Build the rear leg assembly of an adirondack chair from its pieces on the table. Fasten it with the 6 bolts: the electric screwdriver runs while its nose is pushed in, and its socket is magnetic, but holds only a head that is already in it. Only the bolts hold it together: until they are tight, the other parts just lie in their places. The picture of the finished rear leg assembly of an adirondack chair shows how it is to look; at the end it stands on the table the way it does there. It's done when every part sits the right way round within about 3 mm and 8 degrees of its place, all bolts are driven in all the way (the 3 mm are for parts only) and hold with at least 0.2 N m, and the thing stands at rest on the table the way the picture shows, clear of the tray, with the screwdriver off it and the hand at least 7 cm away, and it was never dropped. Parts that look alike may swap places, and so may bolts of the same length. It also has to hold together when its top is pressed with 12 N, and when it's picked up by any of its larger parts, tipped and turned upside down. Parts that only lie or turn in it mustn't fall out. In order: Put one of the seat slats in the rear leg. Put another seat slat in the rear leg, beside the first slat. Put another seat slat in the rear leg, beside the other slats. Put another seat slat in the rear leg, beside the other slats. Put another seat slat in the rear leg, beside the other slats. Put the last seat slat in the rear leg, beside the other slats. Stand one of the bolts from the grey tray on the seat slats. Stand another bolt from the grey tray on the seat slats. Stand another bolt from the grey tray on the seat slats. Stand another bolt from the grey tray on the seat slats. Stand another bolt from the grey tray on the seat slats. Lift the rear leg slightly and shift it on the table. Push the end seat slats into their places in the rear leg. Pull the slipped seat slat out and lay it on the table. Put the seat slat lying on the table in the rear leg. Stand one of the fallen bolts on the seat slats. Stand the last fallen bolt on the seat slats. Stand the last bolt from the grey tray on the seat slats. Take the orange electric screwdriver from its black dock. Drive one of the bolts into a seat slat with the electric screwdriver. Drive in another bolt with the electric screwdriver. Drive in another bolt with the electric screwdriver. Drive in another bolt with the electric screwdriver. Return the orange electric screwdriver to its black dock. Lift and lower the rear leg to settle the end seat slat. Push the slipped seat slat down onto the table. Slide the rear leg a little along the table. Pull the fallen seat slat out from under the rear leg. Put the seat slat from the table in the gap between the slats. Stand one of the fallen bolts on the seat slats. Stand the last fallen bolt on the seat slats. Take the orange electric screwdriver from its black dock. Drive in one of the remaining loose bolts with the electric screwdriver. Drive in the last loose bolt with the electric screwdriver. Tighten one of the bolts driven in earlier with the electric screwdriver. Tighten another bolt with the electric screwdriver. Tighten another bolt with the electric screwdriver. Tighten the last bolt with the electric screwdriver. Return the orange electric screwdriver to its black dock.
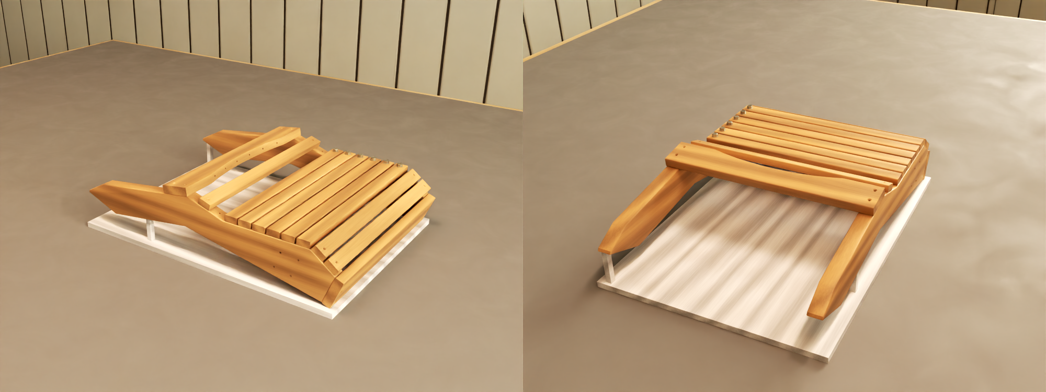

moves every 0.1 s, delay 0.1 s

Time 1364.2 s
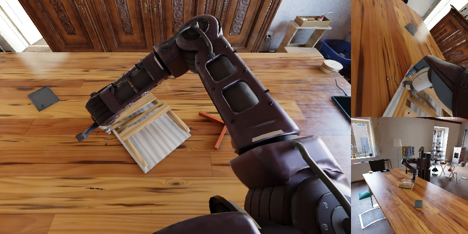C554 R442616321501600497429503570003t513528604i514550606m506538552r492536548l482535543e515541325 E476553

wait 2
Rt501511497i501489497
Rt501505499i501495499
Rt500499500i501500500
Rt500497500i500502500
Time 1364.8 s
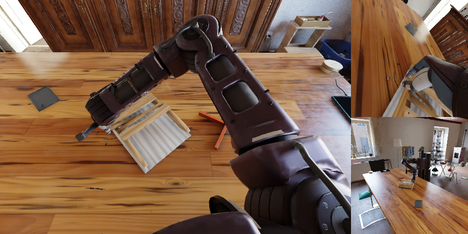C554 R442616321501600497429503570004t513528604i513550606m506538552r492536548l482535543e515541325 E476553

Rt500496500i500504500
Rt500493500i499508499m500499502r500500501l500499502
Ri499506499m500499504l500498503
Rt499497500m500498506r500499505l500498505
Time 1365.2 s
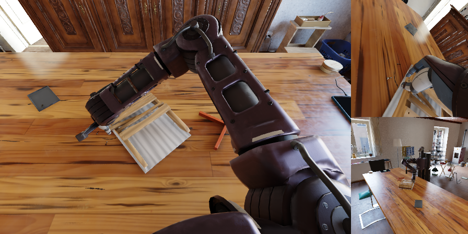C554 R442616321501600497429503570010t513524605i513554606m506538553r492536548l482535543e515541325 E476553

Rm500499506r500499503
Rm500500505
Rm500501503r500500502l501500501
Rm500500502l501500501
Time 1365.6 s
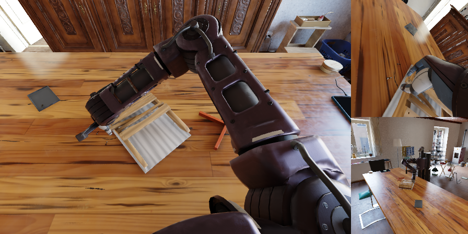C554 R442616321501600497429503570014t512521605i513558605m506536560r492535551l482533548e515541325 E476553

Rm500500502l500500501
Rr500500502l500500502
Rl500500501
hold
Rr500499501
R500500499
R500500500
R501500500500499499500
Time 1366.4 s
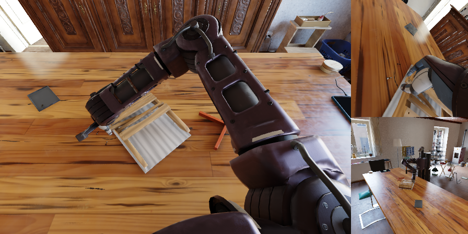C554 R442616321501600497429503570014t512521605i513559605m506536562r492534555l482533550e515541325 E476553

R502500501
R502500501
R502500501
hold
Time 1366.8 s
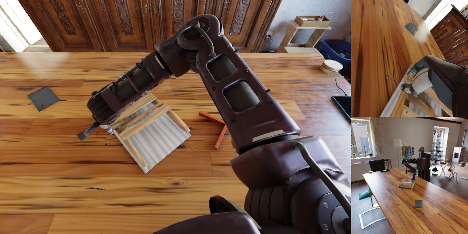C554 R442616322502600497428503570014t512521605i513559605m506536562r492534555l482533550e516541325 E476553

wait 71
R500499498
R499498498t500503500i500497500
Rt500504499
Rt501509498i501493499m500500498r500500499l500500499
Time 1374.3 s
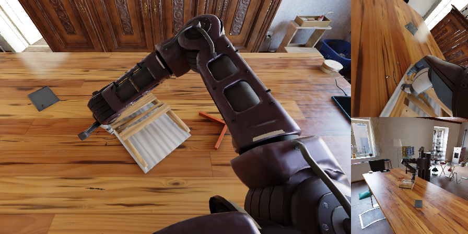C554 R443616322502600497428503570014t512521605i513558605m506536562r492534555l482533550e516541325 E476553

R500499499t501513496i502488497m500500497r500500497l501500498
Rt501511497i501490497
Ri501493498m500500497l501500498
Rt501508498i501492497m500500497r500500498l500500498
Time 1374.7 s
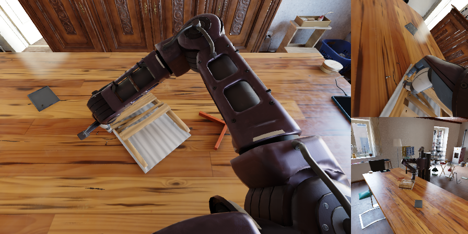C554 R443616322502600497428503570003t513529603i514552604m506536560r492534553l483533548e516541325 E476553

Rt501509498r500500498l500500498
Ri501491497m500500497r500500498l500500498
Rt501510497r500500498l500500498
Rm500500497r500500498
